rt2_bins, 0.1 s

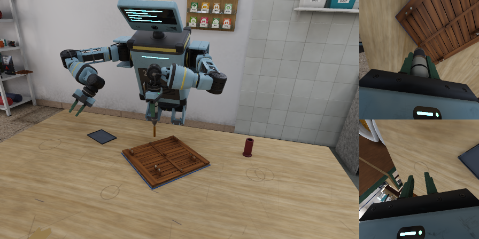R 492 -352 136, 46 -45 -77, -24 77 -59, 28. L 476 109 192, 0 0 -100, 100 -1 0, 31. Base. Camera 1493 474 646, -89 -20 -41, -24 97 4

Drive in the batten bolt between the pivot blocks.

0 128 128 128 128 128 128 190 131 124 124 128 128 128 255 128 128 128
